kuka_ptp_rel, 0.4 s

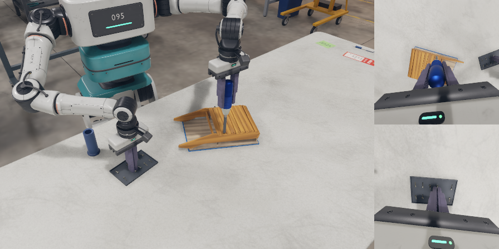R joints 66 27 -78 83 -111 90 41, 496 -136 16, -3 -2 -100, 23 -97 2, 2. L joints 98 34 -91 76 -86 95 -135, 554 211 209, 2 2 -100, 3 -100 -2, 37. Torso joints 340. Base. Camera 1227 -339 809, -67 39 -63, 51 86 0

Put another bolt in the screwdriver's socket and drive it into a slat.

R: PTP_REL {A1 0.96, A2 2.64, A3 2.63, A4 5.91, A5 4.19, A6 -1.04, A7 -9.03}
R: GRIP(0.0)
L: PTP_REL {A1 -0.56, A2 -0.04, A3 -0.19, A4 -0.13, A5 -0.19, A6 -0.36, A7 -0.16}
L: GRIP(27.2)
